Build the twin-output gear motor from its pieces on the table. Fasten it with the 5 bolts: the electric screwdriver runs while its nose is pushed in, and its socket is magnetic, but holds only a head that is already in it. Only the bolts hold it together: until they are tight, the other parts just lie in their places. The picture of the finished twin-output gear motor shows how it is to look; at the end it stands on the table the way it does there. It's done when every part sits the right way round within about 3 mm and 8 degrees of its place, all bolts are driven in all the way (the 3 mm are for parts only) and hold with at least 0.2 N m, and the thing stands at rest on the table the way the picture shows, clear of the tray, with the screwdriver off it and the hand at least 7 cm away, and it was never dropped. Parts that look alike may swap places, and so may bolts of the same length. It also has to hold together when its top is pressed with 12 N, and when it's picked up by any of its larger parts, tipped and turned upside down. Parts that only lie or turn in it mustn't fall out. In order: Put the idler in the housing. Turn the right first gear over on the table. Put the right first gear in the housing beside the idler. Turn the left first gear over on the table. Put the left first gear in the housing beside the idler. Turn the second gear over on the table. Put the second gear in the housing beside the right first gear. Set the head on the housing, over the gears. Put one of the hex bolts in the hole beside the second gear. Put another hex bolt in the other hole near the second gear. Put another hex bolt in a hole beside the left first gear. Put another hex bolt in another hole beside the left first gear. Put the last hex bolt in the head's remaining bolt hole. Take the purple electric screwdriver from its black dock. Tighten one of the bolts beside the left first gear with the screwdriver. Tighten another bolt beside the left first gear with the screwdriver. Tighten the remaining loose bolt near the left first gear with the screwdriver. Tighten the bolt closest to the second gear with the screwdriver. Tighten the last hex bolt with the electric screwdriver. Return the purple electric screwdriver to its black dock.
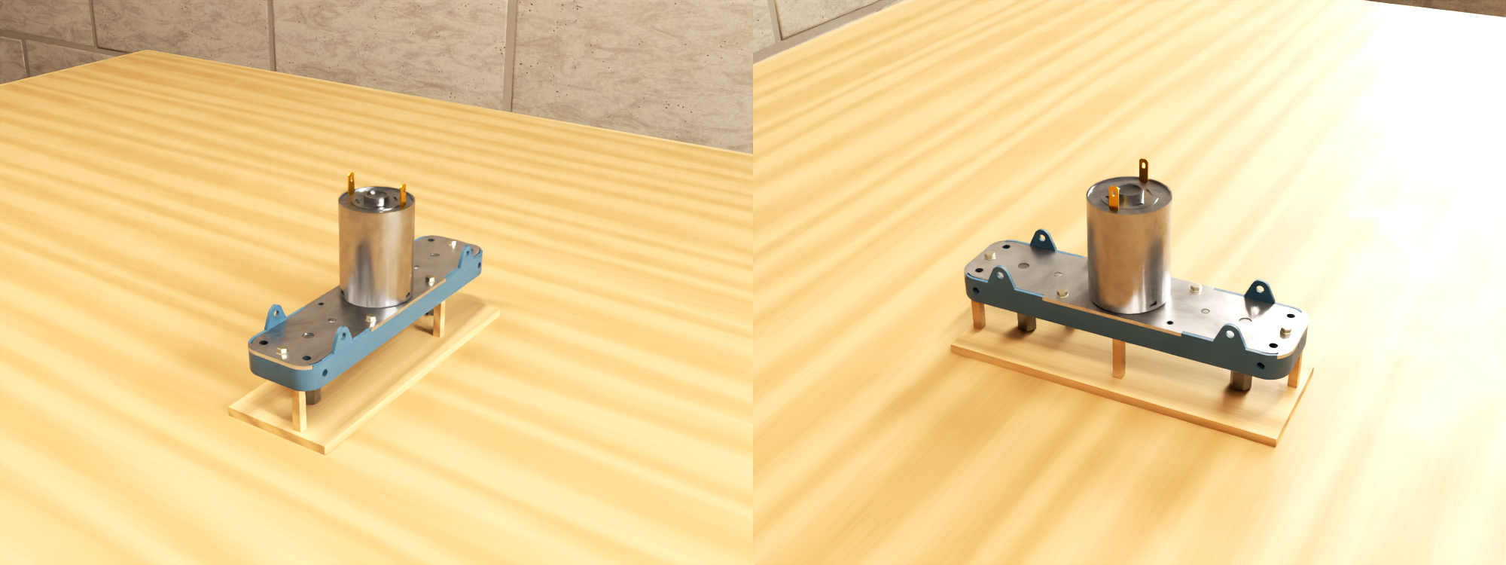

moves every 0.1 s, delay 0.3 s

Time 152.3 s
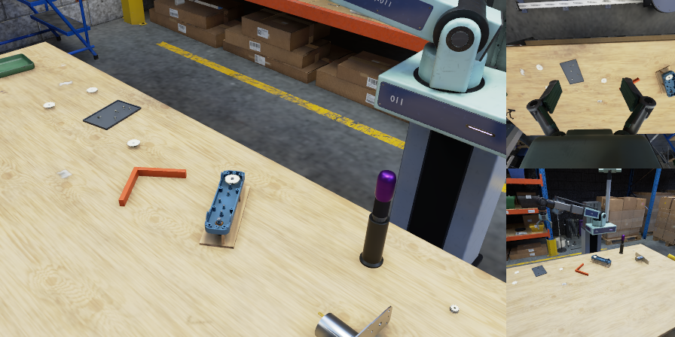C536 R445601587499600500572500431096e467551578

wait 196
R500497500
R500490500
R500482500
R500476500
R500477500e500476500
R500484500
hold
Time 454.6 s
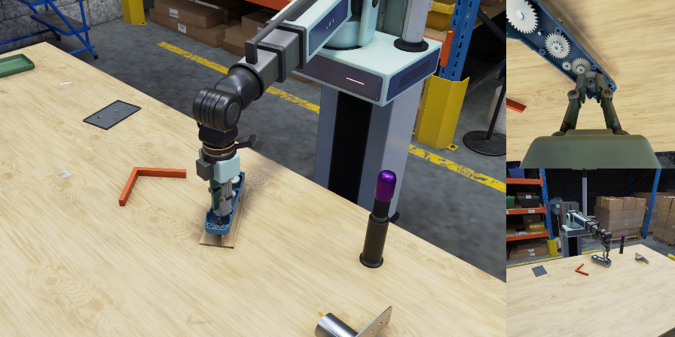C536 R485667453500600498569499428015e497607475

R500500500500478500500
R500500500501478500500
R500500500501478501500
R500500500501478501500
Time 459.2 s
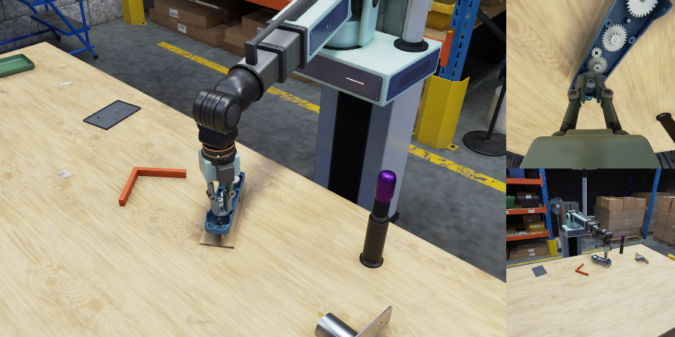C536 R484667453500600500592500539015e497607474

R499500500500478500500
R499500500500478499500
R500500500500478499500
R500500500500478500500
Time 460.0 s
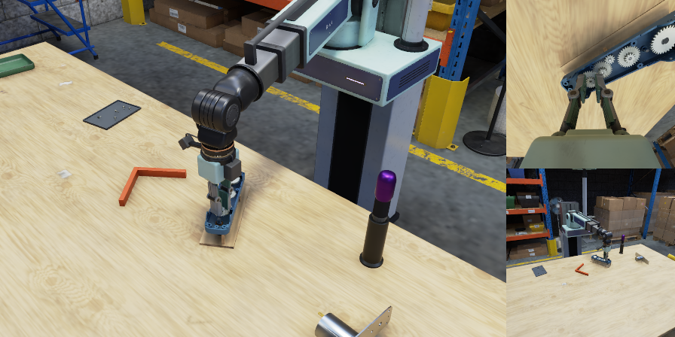C536 R484667453500600500560500580015e497607474

hold
hold
hold
hold
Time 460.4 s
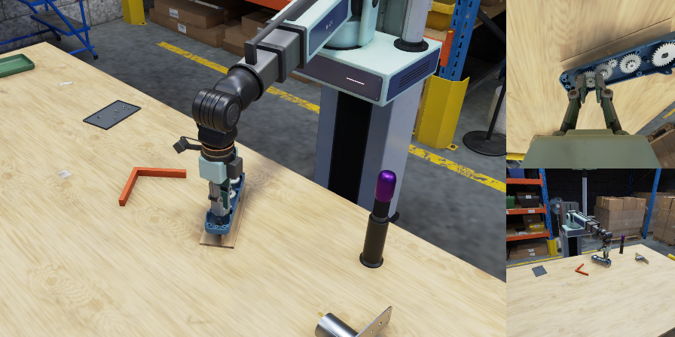C536 R484667453500600500547500588015e497607474

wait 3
R500501500497500501500
R501502501495500502500
R501502501495500503500
hold
R500500500500500500500
hold
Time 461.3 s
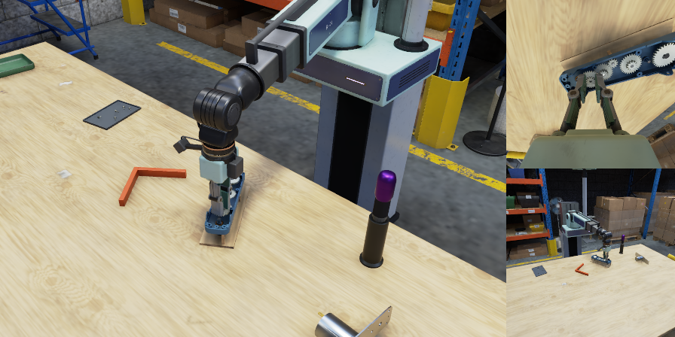C536 R484667453499600497547503588015e498607475

hold
hold
hold
hold
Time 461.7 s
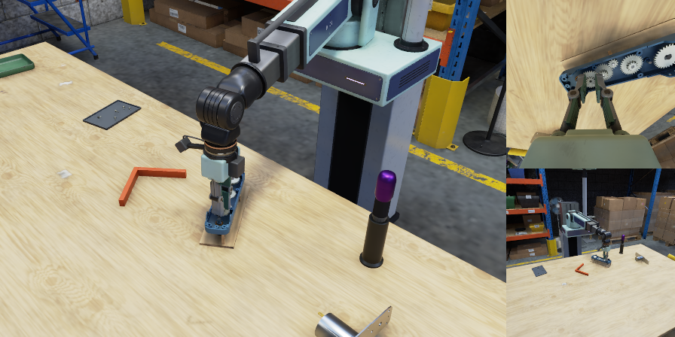C536 R484667453498600496547505588015e498607476

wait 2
R500499500501498500500
R500499500501492500500
R500499500501485500500
R500500500501481500500
R500500499501479500500
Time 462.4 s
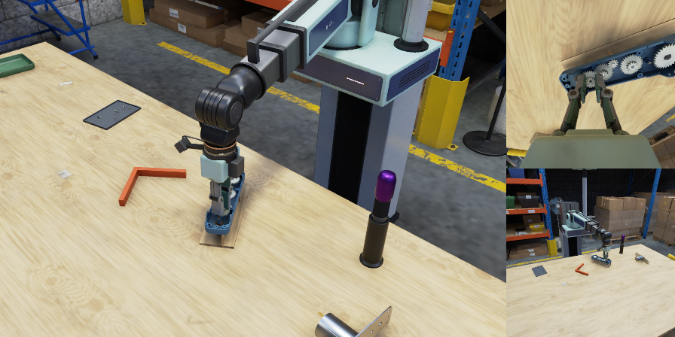C536 R484667453498600496544504590015e498607476

R500500499501478500500
R500500499501477500500
R500500500501478500500
R500500500501478500500
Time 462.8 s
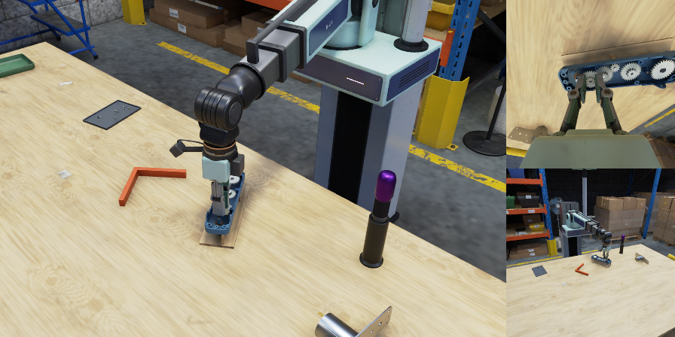C536 R484667453499600497525503597015e498607476

R500500500501478500500
R500500500501478500500
R500500500501478500500
R500500500501478500500
